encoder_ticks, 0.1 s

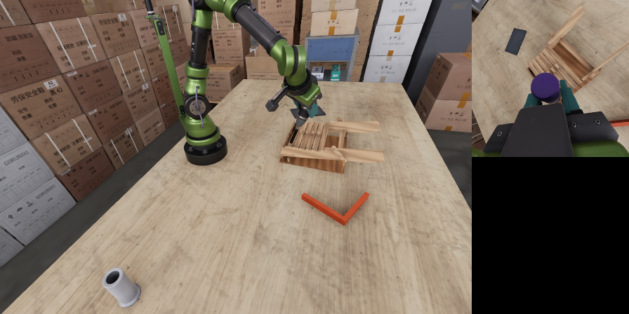R joints 9 13 -57 115 28 85 -122, 291 -230 202, 53 30 -79, 21 -95 -22, 38. Camera -134 -724 504, 27 76 -60, 91 -40 -10
2146,2194,1404,3359,2362,3013,663,38

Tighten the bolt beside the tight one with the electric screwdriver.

2134,2116,1393,3421,2401,2934,627,0
